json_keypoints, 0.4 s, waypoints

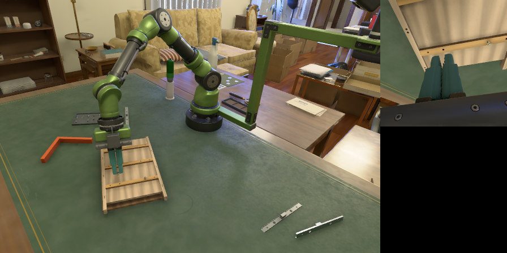R 494 118 846, 13 27 -95, -91 42 0, 6. Camera 721 629 1331, -60 -60 -53, -73 69 5
{"arm": {"points": [478.9, 85.6, 960.3, 505.9, 112.7, 845.8, 482.3, 123.7, 845.8]}}

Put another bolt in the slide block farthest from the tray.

{"arm": {"points": [478.8, 84.6, 953.2, 503.1, 112.8, 838.6, 484.9, 121.3, 838.6]}}
